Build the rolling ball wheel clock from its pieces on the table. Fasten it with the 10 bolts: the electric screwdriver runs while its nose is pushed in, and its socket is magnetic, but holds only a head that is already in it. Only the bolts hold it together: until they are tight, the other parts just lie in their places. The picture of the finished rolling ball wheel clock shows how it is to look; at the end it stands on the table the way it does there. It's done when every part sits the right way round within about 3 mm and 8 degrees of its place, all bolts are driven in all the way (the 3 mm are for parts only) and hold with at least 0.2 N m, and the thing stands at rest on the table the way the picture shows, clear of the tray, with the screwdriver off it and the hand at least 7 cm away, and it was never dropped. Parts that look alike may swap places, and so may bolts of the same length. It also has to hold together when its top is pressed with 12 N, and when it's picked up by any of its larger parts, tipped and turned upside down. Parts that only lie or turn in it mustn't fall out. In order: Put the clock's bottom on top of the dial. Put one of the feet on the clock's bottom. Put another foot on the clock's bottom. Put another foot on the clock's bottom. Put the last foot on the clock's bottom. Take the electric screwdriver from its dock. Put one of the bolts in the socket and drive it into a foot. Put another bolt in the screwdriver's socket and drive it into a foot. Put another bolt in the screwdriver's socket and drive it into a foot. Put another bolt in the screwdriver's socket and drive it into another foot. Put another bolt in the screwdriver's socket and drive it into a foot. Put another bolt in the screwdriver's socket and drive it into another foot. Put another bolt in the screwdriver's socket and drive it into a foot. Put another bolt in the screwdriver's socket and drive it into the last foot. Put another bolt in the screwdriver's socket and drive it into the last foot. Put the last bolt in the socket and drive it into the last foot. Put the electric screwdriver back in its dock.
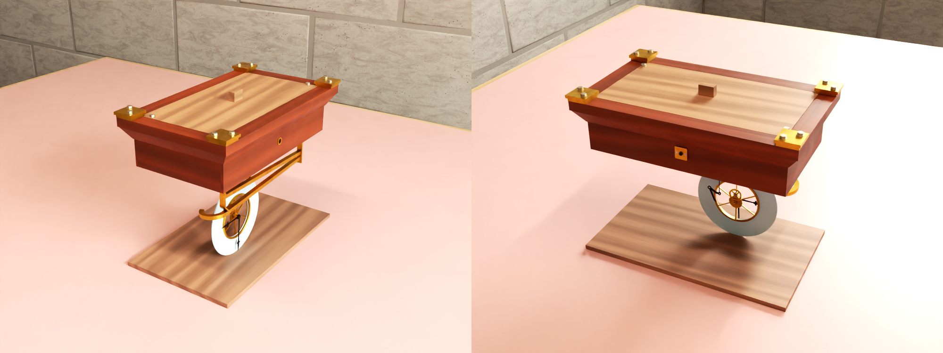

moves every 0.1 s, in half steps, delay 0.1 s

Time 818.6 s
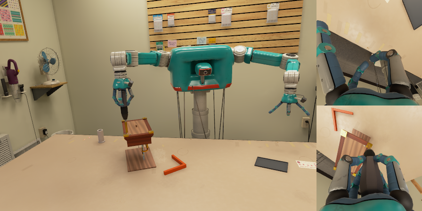C516 R453569513500600499401500513025t500481622i519500622m500519623r483500622e457520586 L678612554500600500454500411009t500511611i596500609m500489611r408500612e709544618

Rt501525485i466497474m506466476r525497485
Rt501525485i466497475m506466476r525497485
Rt501525485i466497474m506466476r525497485
Rt501525485i466497474m506466476r525497485
Rt501525485i466497474m506466476r525497485
Rt501524485i466497474m506466476r525496485
Rt501524485i466497474m506466476r525496485
R502496501t501525485i466497474m506466476r525496485
R500498500t501525485i466497475m506466476r525496485
R499498502t501525485i466497475m506466476r525496485
R501498503t501525485i466497474m506466476r525496485
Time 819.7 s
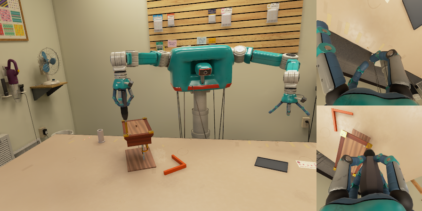C516 R453570513500600499401500513025t500481622i519500622m500519623r483500622e458521586 L678612554500600500454500411009t500511611i596500609m500489611r408500612e709544618

R501498503t501525485i466497474m506466476r525496485
Rt501524485i466497474m506466476r525496485
R501498503t501524485i466497474m506466476r525496485
R501498503t501525485i466497474m506466476r525496485
R498498504t501525485i466497475m506466476r525496485
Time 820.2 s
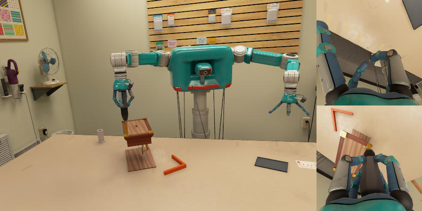C516 R453571513500600499401500513025t500481622i519500622m500519623r483500622e458521586 L678612554500600500454500411009t500511611i596500609m500489611r408500612e709544618

R498498504t501525485i466497474m506466476r525496485
R501498503t501524485i466497474m506466476r525496485
R501498503t501524485i466497474m506466476r525496485
Rt501525485i466497475m506466476r525496485
Rt501525485i467497476m506466476r525496485
Rt501525485i467497475m506466476r525496485
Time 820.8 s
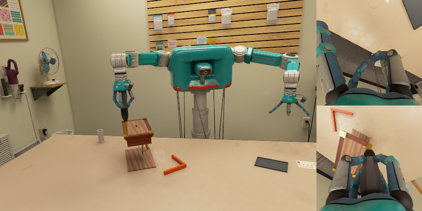C516 R453572513500600498401500513025t500481622i519500622m500519623r483500622e458521586 L678612554500600500454500411009t500511611i596500609m500489611r408500612e709544618

Rt501524485i466497475m506466476r525496485
Rt501524485i466497475m506466476r525496485
Rt501524485i467497475m506466476r525496485
Rt501525485i467497476m506466476r525496485
Rt501525485i467497476m506466476r525496485
Rt501524485i467497475m506466476r525496485
Rt501524485i466497475m506466476r525496485
Rt501524485i467497475m506466476r525496485
Rt501525485i467497476m506466476r525496485
Rt501525485i467497476m506466476r525496485
Rt501524485i467497476m506466476r525496485
Rt501524485i467497476m506466476r525496485
R499500502t501524485i467497476m506466476r525496485
R499502502t501525485i467497476m506466476r525496485
Rt501524485i467497476m506466476r525496485
R501502503t501524485i467497476m506466476r525496485
Rt501524485i467497476m506466476r525496485
Rt501524485i467497476m506466476r525496485
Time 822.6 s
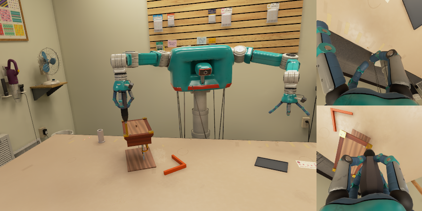C516 R453572513500600498401500513025t500481622i519500622m500519623r483500622e457522586 L678612554500600500454500411009t500511611i596500609m500489611r408500612e709544618

Rt501525485i467497476m506466476r525496485
Rt501525485i467497476m506466476r525496485
R499502502t501524485i467497476m506466476r525496485
Rt501524485i467497476m506466476r525496485
R499504502t501524485i467497476m506466476r525496485
Rt501524485i467497476m506466476r525496485
Rt501524485i467497476m506466476r525496485
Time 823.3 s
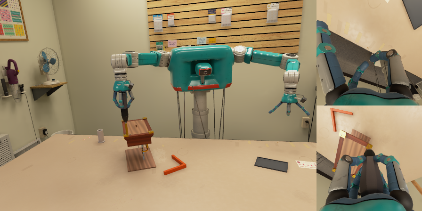C516 R453572513499600498401500513025t500481622i519500622m500519623r483500622e457522586 L678612554500600500454500411009t500511611i596500609m500489611r408500612e709544618

Rt501524485i467497476m506466476r525496485
R499504502t501524485i467497476m506466476r525496485
Rt501524485i467497476m506466476r525496485
Rt501524485i467497476m506466476r525496485
R499504502t501524485i467497476m506466476r525496485
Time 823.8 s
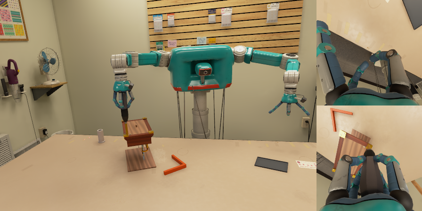C516 R453572513499600498401500513025t500481622i519500622m500519623r483500622e457522586 L678612554500600500454500411009t500511611i596500609m500489611r408500612e709544618

Rt501524485i467497476m506466476r525496485
R499504502t501524485i467497476m506466476r525496485
Rt501524485i467497476m506466476r525496485
R499504502t501524485i467497476m506466476r525496485
R499506502t501524485i467497476m506466476r525496485
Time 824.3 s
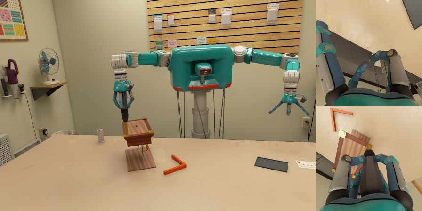C516 R453573513499600498401500513025t500481622i519500622m500519623r483500622e457522586 L678612554500600500454500411009t500511611i596500609m500489611r408500612e709544618

Rt501524485i467497476m506466476r525496485
Rt501524485i467497476m506466476r525496485
Rt501524485i467497476m506466476r525496485
Rt501524485i467497476m506466476r525496485
Rt501524485i467497476m506466476r525496485
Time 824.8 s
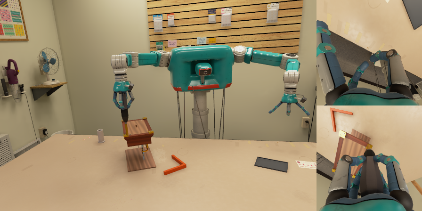C516 R453573513499600498401500513025t500481622i519500622m500519623r483500622e457522586 L678612554500600500454500411009t500511611i596500609m500489611r408500612e709544618

Rt501524485i467497476m506466476r525496485
R499506502t501524485i467497476m506466476r525496485
Rt501524485i467497476m506466476r525496485
Rt501524485i467497476m506466476r525496485
Rt501524485i467497476m506466476r525496485
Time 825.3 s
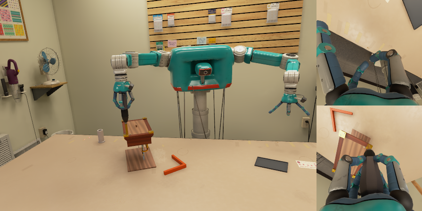C516 R453573513499600498401500513025t500481622i519500622m500519623r483500622e457522586 L678612554500600500454500411009t500511611i596500609m500489611r408500612e709544618

Rt501524485i467497476m506466476r525496485
Rt501524485i467497476m506466476r525496485
Rt501524485i467497476m506466476r525496485
Rt501524485i467497476m506466476r525496485
Rt501524485i467497476m506466476r525496485
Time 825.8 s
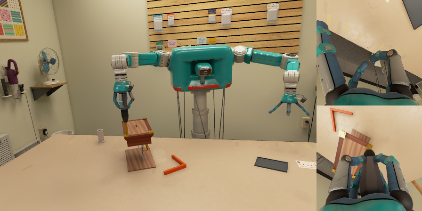C516 R453573513499600498401500513025t500481622i519500622m500519623r483500622e457522586 L678612554500600500454500411009t500511611i596500609m500489611r408500612e709544618

Rt501524485i467497476m506466476r525496485
Rt501524485i467497476m506466476r525496485
Rt501524485i467497476m506466476r525496485
R499504502t501524485i467497476m506466476r525496485
Rt501524485i467497476m506466476r525496485
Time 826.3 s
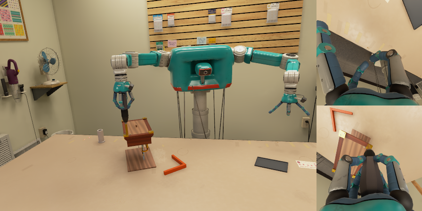C516 R453573513499600498401500513025t500481622i519500622m500519623r483500622e457522586 L678612554500600500454500411009t500511611i596500609m500489611r408500612e709544618

Rt501524485i467497476m506466476r525496485
Rt501524485i467497476m506466476r525496485
R497504501t501524485i467497476m506466476r525496485
Rt501524485i467497476m506466476r525496485
R499504502t501524485i467497476m506466476r525496485
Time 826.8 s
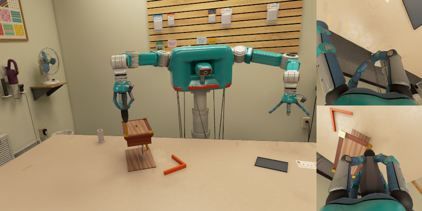C516 R453573513500600498401500513025t500481622i519500622m500519623r483500622e457522586 L678612554500600500454500411009t500511611i596500609m500489611r408500612e709544618

Rt501524485i467497476m506466476r525496485
R499504502t501524485i467497476m506466476r525496485
Rt501524485i467497476m506466476r525496485
Rt501524485i467497476m506466476r525496485
Rt501524485i467497476m506466476r525496485
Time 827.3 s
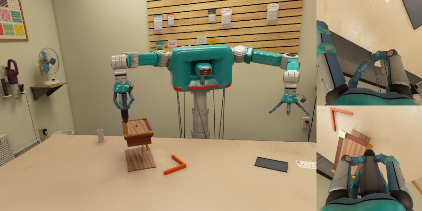C516 R453574513500600498401500513025t500481622i519500622m500519623r483500622e457522586 L678612554500600500454500411009t500511611i596500609m500489611r408500612e709544618

R499504502t501524485i467497476m506466476r525496485
Rt501524485i467497476m506466476r525496485
Rt501524485i467497476m506466476r525496484
Rt501524485i467497476m506466476r525496484
R497504501t501524485i467497476m506466476r525496485
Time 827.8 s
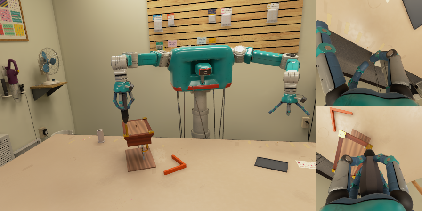C516 R453574513499600498401500512025t500481622i519500622m500519623r483500622e457522586 L678612554500600500454500411009t500511611i596500609m500489611r408500612e709544618

Rt501524486i469497479m506466476r525496485
Rt501524485i468497478m506466476r525496485
Rt501524485i467497477m506466476r525496485
Rt501524485i467497476m506466476r525496485
Rt501524485i467497476m506466476r525496485
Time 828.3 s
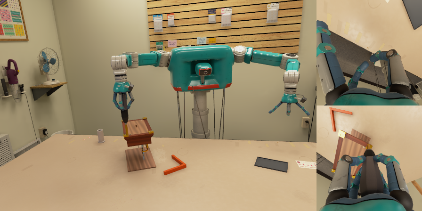C516 R453574513499600498401500513025t500481622i519500622m500519623r483500622e457522586 L678612554500600500454500411009t500511611i596500609m500489611r408500612e709544618

Rt501524485i467497477m506466476r525496485
Rt501524485i467497477m506466476r525496485
Rt501524485i467497477m506466476r525496485
Rt501524485i467497476m506466476r525496484
Rt501524485i467497476m506466476r525496484
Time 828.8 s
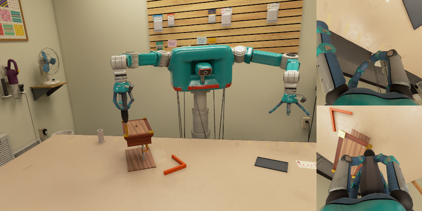C516 R453574513499600498401500513025t500481622i519500622m500519623r483500622e457522586 L678612554500600500454500411009t500511611i596500609m500489611r408500612e709544618

Rt501524486i467497477m506466476r525496485
Rt501524485i468497477m506466476r525496485
Rt501524485i467497477m506466476r525496485
R499504502t501524485i467497476m506466476r525496485
Rt501524485i467497476m506466476r525496485
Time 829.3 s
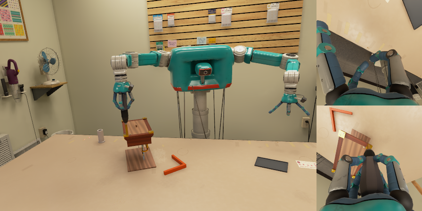C516 R453574513499600498401500513025t500481622i519500622m500519623r483500622e457522586 L678612554500600500454500411009t500511611i596500609m500489611r408500612e709544618

Rt501524485i467497477m506466476r525496485
Rt501524485i467497477m506466476r525496485
Rt501524485i467497477m506466476r525496485
Rt501524486i467497477m506466476r525496485
Rt501524486i467497477m506466476r525496485
Rt501524485i467497476m506466476r525496485
Rt501524485i467497476m506466476r525496485
Rt501524485i467497476m506466476r525496485
Rt501524485i467497477m506466476r525496485
Rt501524485i467497477m506466476r525496485
Rt501524486i467497477m506466476r525496485
Rt501524485i467497476m506466476r525496485
Rt501524485i467497476m506466476r525496485
Rt501524485i467497476m506466476r525496485
Rt501524486i467497477m506466476r525496485
Rt501524486i467497477m506466476r525496485
Rt501524485i467497476m506466476r525496485
Rt501524485i467497476m506466476r525496485
Rt501524485i467497476m506466476r525496485
Rt501524486i467497477m506466476r525496485
Rt501524486i467497477m506466476r525496485
Rt501524485i467497476m506466476r525496485
Rt501524485i467497476m506466476r525496485
Rt501524485i467497476m506466476r525496485
Rt501524485i467497476m506466476r525496485
Rt501524486i467497477m506466476r525496485
Rt501524486i467497477m506466476r525496485
Rt501524485i467497476m506466476r525496485
Rt501524485i467497476m506466476r525496485
Rt501524485i467497476m506466476r525496485
Rt501524485i467497476m506466476r525496485
Rt501524485i467497476m506466476r525496485
Rt501524485i467497476m506466476r525496485
Rt501524485i467497476m506466476r525496485
Rt501524485i467497476m506466476r525496485
Rt501524485i467497476m506466476r525496485
Rt501524485i467497476m506466476r525496485
Rt501524485i467497476m506466476r525496485
Rt501524485i467497476m506466476r525496485
Rt501524485i467497476m506466476r525496485
Rt501524485i467497476m506466476r525496485
Rt501524485i467497476m506466476r525496485
Rt501524485i467497476m506466476r525496485
Rt501524485i467497476m506466476r525496485
Rt501524485i467497476m506466476r525496485
Rt501524485i467497476m506466476r525496485
Rt501524485i467497476m506466476r525496485
Rt501524485i467497476m506466476r525496485
Rt501524485i467497476m506466476r525496485
Rt501524485i467497476m506466476r525496485
Rt501524485i467497476m506466476r525496485
Rt501524485i467497476m506466476r525496485
Rt501524485i467497476m506466476r525496485
Rt501524485i467497476m506466476r525496485
Rt501524485i467497476m506466476r525496485
Rt501524485i467497476m506466476r525496485
Rt501524485i467497476m506466476r525496485
Rt501524485i467497476m506466476r525496485
Rt501524485i467497476m506466476r525496485
Rt501524485i467497476m506466476r525496485
Rt501524485i467497476m506466476r525496485
Rt501524485i467497476m506466476r525496485
Rt501524485i467497476m506466476r525496485
Rt501524485i467497476m506466476r525496485
Rt501524485i467496476m506466476r525496485
Rt501524485i467496476m506466476r525496485
Rt501524485i467496476m506466476r524496485
Rt501524485i467496476m506466476r524496485
Rt501524485i467496476m506466476r524496485
Rt501524485i467496476m506466476r525496485
Rt501524485i467496476m506466476r525496485
Rt501524485i467496476m506466476r525496485
Rt501524485i467496476m506466476r525496485
Rt501524485i467496476m506466476r524496485
Rt501524485i467496476m506466476r524496485
Rt501524485i467496476m506466476r524496485
Rt501524485i467496476m506466476r525496485
Rt501524485i467496476m506466476r524496485
Rt501524485i467496476m506466476r524496485
Rt501524485i467496476m506466476r524496485
Rt501524485i467496476m506466476r524496485
Rt501524485i467496476m506466476r524496485
Rt501524485i467496476m506466476r524496485
Rt501524486i467496476m506466476r524496486
Rt501524486i467496476m506466476r524496486
Rt501524486i467496476m506466476r524496486
Rt501524486i467496476m506466476r524496486
Rt501524486i467496476m506466476r524496486
Rt501524486i467496476m506466476r524496486
Rt501524486i467496476m506466476r524496486
Rt501524486i467496476m506466476r524496486
Rt501524486i467496476m506466476r524496486
Rt501524486i467496476m506466476r524496486
Rt501524486i467496476m506466476r524496486
Rt501524486i467496476m506466476r524496486
Rt501524486i467496476m506466476r524496486
Rt501524486i467496476m506466476r524496486
Rt501524486i467496476m506466476r524496486
R499502502t501524486i467496476m506466476r524496486
R500496500t501524486i467496476m506466476r524496486
R502486501t501524486i467496476m506466476r524496486
R501474503t501524485i466496475m506466476r524496485
R498458505t501524485i465497473m506466476r524496485
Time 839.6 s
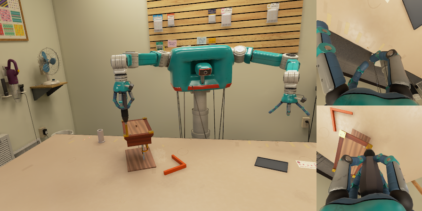C516 R453572513499600499401500513025t500480622i519500622m500519623r483500622e458522586 L678612554500600500454500411009t500511611i596500609m500489611r408500612e709544618

R493444512t501525485i465497473m506466476r525496485
R486448522t501524485i466496474m506466476r525496485
R473466541t501524486i466496475m506466476r525496485
R463478558t501524485i466496474m506466476r525496485
R458486575t501524485i466496474m506466476r525496485
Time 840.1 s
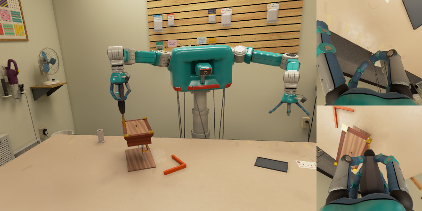C516 R447563521499600498401500513025t500481622i519500622m500519623r483500622e449516594 L678612554500600500454500411009t500511611i596500609m500489611r408500612e709544618

R453488586t501525485i466496474m506466476r525496485
R450492587t501525485i466496474m506466476r525496485
R447494586500500500500t501524485i466496474m506466476r525496485
R448494584t501524485i466496474m506466476r525496485
R448492584t501524485i466496474m506466476r524496485
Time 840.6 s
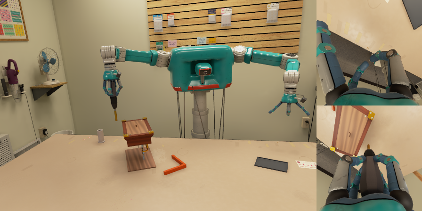C516 R433562544499600498401499513025t500481622i519500622m500519623r483500622e433513617 L678612554500600500454500411009t500511611i596500609m500489611r408500612e709544618

R448488584t501525485i466496474m506466476r524496485
R445488585t501525485i466496474m506466476r525496485
R447494581t501525485i466496474m506466476r525496485
R447498580t501524485i466496474m506466476r525496485
R451498581t501524485i466496474m506466476r524496485
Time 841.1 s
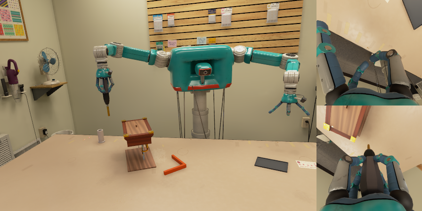C516 R418562566499600498401499513025t500481622i519500622m500519623r483500622e429506639 L678612554500600500454500411009t500511611i596500609m500489611r408500612e709544618

R449496585t501525485i466496474m506466476r524496485
R449494587t501525485i466496474m506466476r524496485
R447494586t501525485i466496474m506466476r525496485
R447492586t501525485i466496474m506466476r525496485
R446490588t501524485i466496474m506466476r525496485
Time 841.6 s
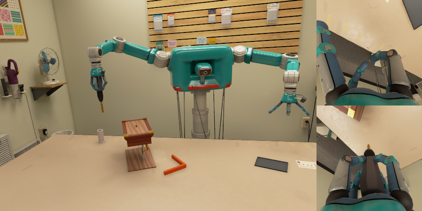C516 R403562589499600498401500513025t500481622i519500622m500519623r483500622e431498656 L678612554500600500454500411009t500511611i596500609m500489611r408500612e709544618

R449492587t501524485i466496474m506466476r524496485e514484548
R451494586t501525485i466496474m506466476r524496485
R453498582t501525485i465496474m506466476r525496485
R460504572t501525485i466496474m506466476r525496485
R469516554t501525485i466496474m506466476r525496485
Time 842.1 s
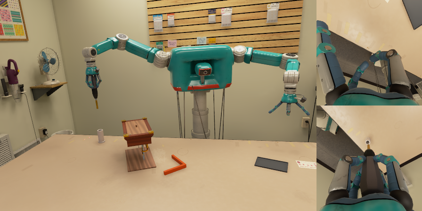C516 R389562612499600498401500513025t500481622i519500622m500519623r483500622e435494667 L678612554500600500454500411009t500511611i596500609m500489611r408500612e709544618

R478532536t501524485i466496474m506466476r525496485
R487548520t501524485i466496474m506466476r525496485
R494556508t501525485i466496474m506466476r525496485
R498560504t501525485i466496475m506466476r525496485
R501562503t501525485i466496474m506466476r525496485
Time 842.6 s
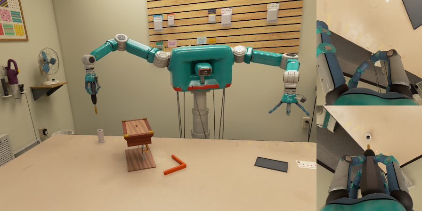C516 R386577617499600498401500513025t500481622i519500622m500519623r483500622e433496665 L678612554500600500454500411009t500511611i596500609m500489611r408500612e709544618

R500562504t501524485i466496474m506466476r525496485
R498560504t501524485i466496474m506466476r525496485
R498554504t501525485i466496475m506466476r525496485
R501544503t501525485i466496475m506466476r525496485
R504528502t501525485i466496474m506466476r525496485
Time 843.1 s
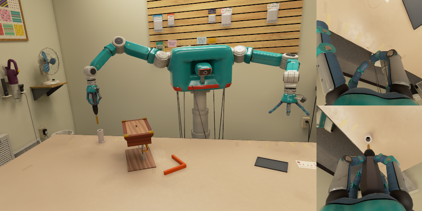C516 R385594617499600498401500513025t500481622i519500622m500519623r483500622e430501659 L678612554500600500454500411009t500511611i596500609m500489611r408500612e709544618

R501514503t501524485i466496474m506466476r525496485
R502502501t501524485i466496474m506466476r525496485
Rt501525485i466496474m506466476r525496485
Rt501525485i466496474m506466476r525496485
R499494502t501525485i466496474m506466476r525496485
Rt501524485i466496474m506466476r525496485
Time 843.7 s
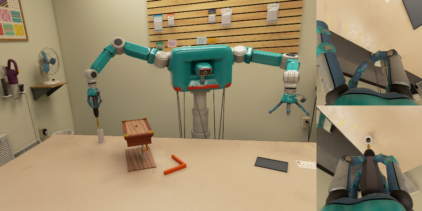C516 R386597617499600498401499513025t500481622i519500622m500519623r483500622e430501658 L678612554500600500454500411009t500511611i596500609m500489611r408500612e709544618

Rt501524485i466496474m506466476r525496485
Rt501525485i466496474m506466476r525496485
Rt501525485i466496474m506466476r525496485
Rt501525485i466496474m506466476r525496485
Rt501524485i466496474m506466476r525496485
Rt501524485i466496474m506466476r525496485
Rt501525485i466496474m506466476r525496485
R505496498t501525485i466496474m506466476r525496485
R511498490t501525485i466496474m506466476r525496485
R513502486t501524485i466496474m506466476r525496485
R513508486t501524485i466496474m506466476r525496485
